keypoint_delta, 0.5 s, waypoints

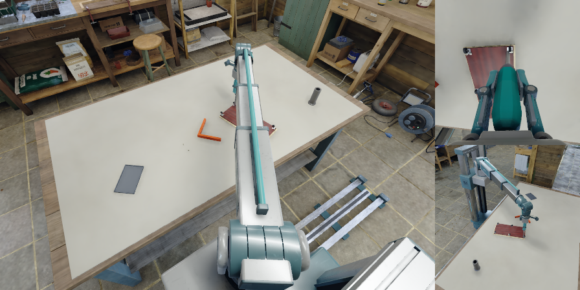R 113 754 977, -3 100 4, 68 0 73, 28. Base. Camera 902, 0 79 61, 100 0 0

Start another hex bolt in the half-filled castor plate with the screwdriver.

R501502500518499520480499479
